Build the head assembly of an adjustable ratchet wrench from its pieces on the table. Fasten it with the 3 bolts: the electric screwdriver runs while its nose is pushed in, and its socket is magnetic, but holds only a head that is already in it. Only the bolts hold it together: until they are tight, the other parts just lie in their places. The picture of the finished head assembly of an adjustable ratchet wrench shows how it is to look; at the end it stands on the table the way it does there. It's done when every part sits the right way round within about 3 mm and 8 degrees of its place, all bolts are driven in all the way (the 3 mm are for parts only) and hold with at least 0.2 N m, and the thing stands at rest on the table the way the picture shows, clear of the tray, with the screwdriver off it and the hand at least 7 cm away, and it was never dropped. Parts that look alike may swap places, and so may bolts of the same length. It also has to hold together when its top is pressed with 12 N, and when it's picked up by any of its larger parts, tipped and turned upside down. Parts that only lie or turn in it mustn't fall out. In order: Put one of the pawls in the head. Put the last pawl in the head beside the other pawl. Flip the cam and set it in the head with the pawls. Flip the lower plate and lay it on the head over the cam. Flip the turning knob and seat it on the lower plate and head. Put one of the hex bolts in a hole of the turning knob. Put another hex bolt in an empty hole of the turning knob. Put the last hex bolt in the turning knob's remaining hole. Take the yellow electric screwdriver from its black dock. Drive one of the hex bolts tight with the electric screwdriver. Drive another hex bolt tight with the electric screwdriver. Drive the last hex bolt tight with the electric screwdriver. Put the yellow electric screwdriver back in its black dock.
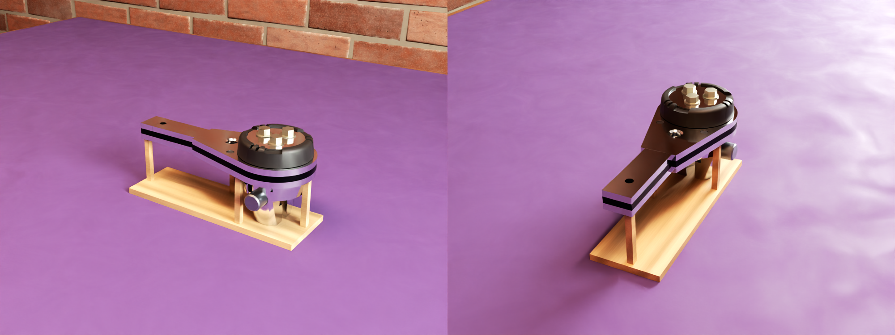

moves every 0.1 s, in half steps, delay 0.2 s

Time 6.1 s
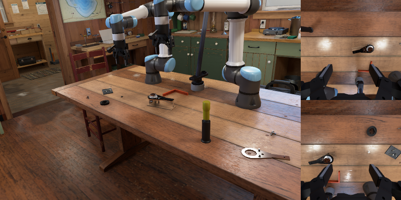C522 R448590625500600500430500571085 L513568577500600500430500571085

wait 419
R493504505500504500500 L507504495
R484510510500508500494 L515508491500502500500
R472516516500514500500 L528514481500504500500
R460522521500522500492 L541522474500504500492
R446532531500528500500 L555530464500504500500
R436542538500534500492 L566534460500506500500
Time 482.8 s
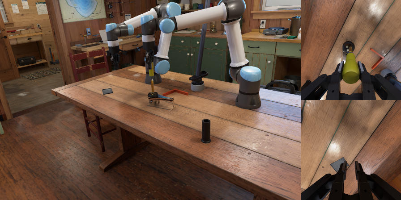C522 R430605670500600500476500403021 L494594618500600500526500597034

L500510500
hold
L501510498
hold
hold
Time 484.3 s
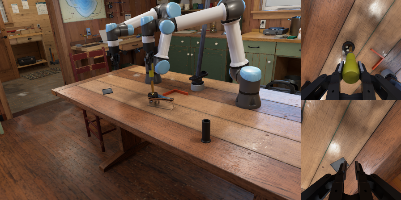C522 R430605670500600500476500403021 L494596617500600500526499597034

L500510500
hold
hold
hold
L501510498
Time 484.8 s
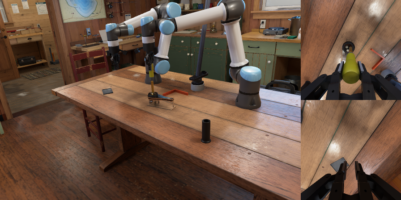C522 R430605670500600500476500403021 L494596618500600500526499597034

hold
hold
L500510500
hold
hold
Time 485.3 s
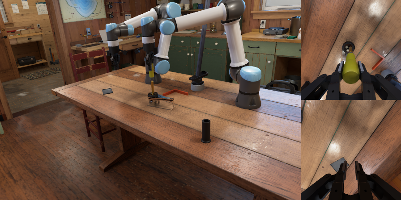C522 R430605670500600500476500403021 L494596617500600501525499597034

hold
L500510500
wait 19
L502508501
L502502501
L502490501
L501482498
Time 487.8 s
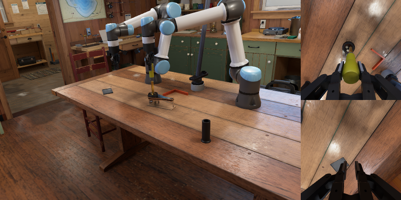C522 R430605670500600500476500403021 L494596617500600500526500597034

L500476497
L497470495
L493480489
L488492483
L488498483
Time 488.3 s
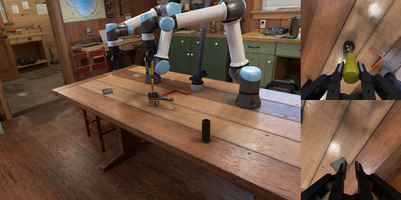C522 R430605670500600500476500403021 L493591617500600500526500596034

L492500488
L495498491
L498498496
hold
hold
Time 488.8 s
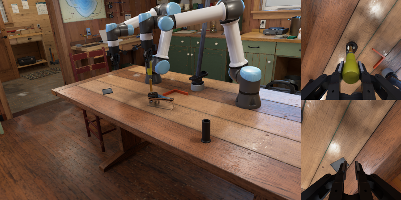C522 R430605670500600500476500403021 L491591613501600500526500596034

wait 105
L500500500
L497504500
L497510500
L500512500
L500512500
L500514500
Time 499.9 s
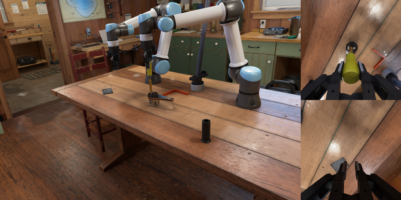C522 R430605670500600500476500403021 L491592613501600500526500597034

hold
hold
L500504500
L500508500
L502510501
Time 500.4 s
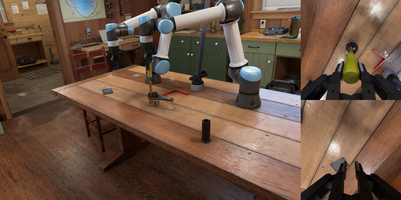C522 R430605670500600500476500403021 L491594613500600500526500596034

hold
L500508500
L500510500
hold
L500510500
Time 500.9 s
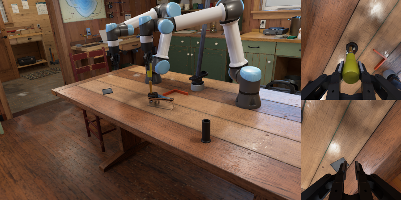C522 R430605670500600500476500403021 L491595613500600500526500597034

hold
hold
L502510501
hold
L500510500
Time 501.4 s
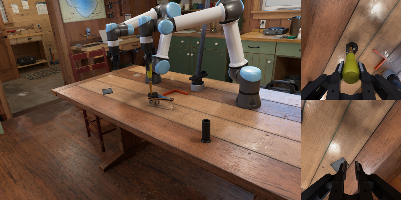C522 R430605670500600500476500403021 L491595613501600500526500597034

hold
hold
L500510500
hold
hold
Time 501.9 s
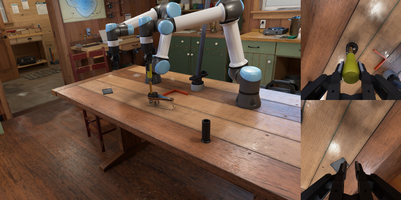C522 R430605670500600500476500403021 L491596613501600500526500597034

L500510500
hold
L500510500
hold
L500510500
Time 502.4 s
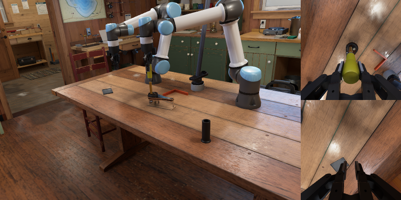C522 R430605670500600500476500403021 L491596613501600500526500597034

hold
L500510500
L500510500
L502510501
hold
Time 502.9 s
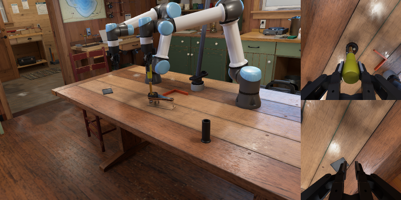C522 R430605670500600500476500403021 L491597613501600500525500597034

L500512500
L500512500
hold
hold
hold
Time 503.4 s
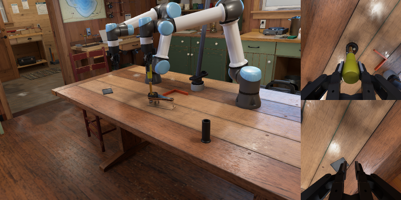C522 R430605670500600500476500403021 L491597613500600500526500597034

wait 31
L500508500
L500506500
L502500501
L502492501
L500482500
L500470500
L503456500
L505452494
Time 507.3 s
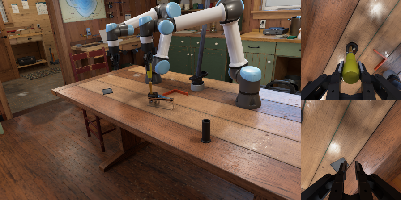C522 R430605670500600500476500403021 L491595613500600500526500597034

L509454482
L518460468
L526466452
L535476441
L542486426
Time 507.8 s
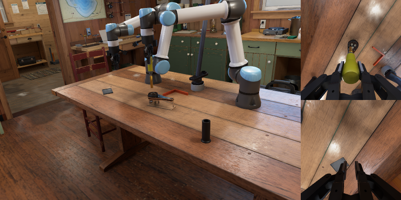C522 R430605670500600500476500403021 L493583609500600500526500597034

L546492414
L549494408
L552492408
L551494412
L549494414
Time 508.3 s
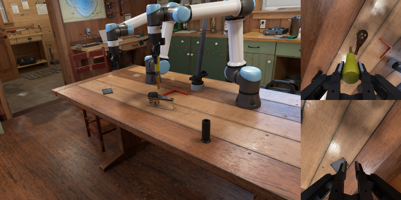C522 R430605670500600500476500403021 L505580588500600501526499596034

L550494409
L550492409500500500500
L550496409
L549496411
L549494411
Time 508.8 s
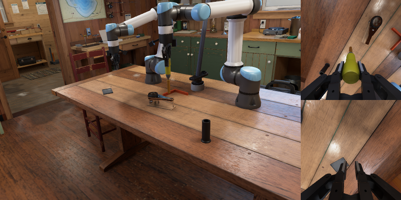C522 R430605670500600500476500403021 L519578563500600501526499596034

L548492413
L547494410
L549494408
L547496410
L546496408
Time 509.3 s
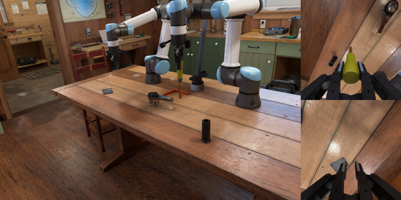C522 R430605670500600500476500403021 L532577539499600501526499596034

L546498408
L546498408
L546500414
L542504423
L533510437
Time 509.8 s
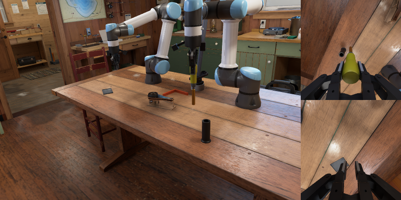C522 R430605670500600500476500403021 L545577513499600501526499596034

L526516449
L518524465
L511530483
L505528494
L504524498
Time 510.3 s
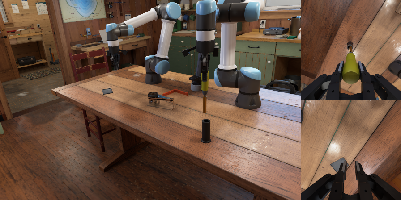C522 R430605670500600500476500403021 L554581497500600501526499596034

L503516500
L502512501
hold
hold
hold
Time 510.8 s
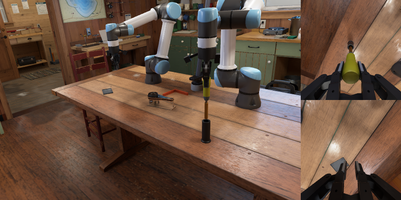C522 R430605670500600500476500403021 L555587497500600500526500596034

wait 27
L500500500
L500502500
L500506500
L503512500
L503520500
L501526498
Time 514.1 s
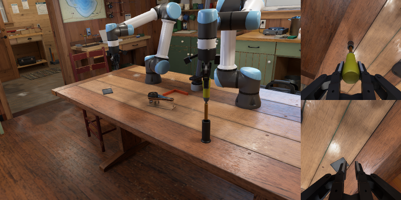C522 R430605670500600500476500403021 L555588497500600500526500596034

L498534499
L500546500
L502554501
L502560501
L502560501
